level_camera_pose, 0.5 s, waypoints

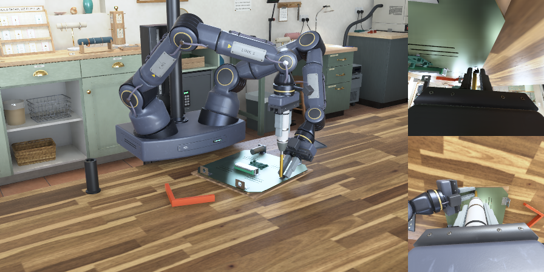R 242 431 1371, 0 100 0, -66 0 -75, 35. L 255 581 1382, -53 67 -52, 69 -1 -72, 17. Base. Camera 614, -1 31 95, 100 2 0
R560608593500600500434500425035 L564645596447567448569499428017 B500500500

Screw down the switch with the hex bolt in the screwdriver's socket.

R561608592500600500434500425000 L564645595447567449569499428017
